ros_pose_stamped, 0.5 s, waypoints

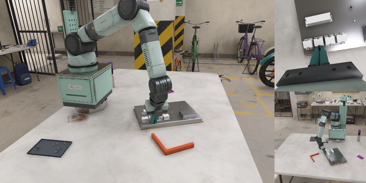R 409 -141 801, -17 35 -92, 90 44 0, 6. Camera 550 -932 1271, -25 89 -37, 97 26 -2
pose: {position: {x: 0.4085, y: -0.1407, z: 0.8008}, orientation: {x: -0.519, y: -0.832, z: -0.104, w: 0.167}}
gripper: {position: 0.0062}

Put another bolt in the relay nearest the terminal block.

pose: {position: {x: 0.4086, y: -0.1407, z: 0.7986}, orientation: {x: -0.519, y: -0.832, z: -0.104, w: 0.167}}
gripper: {position: 0.0052}
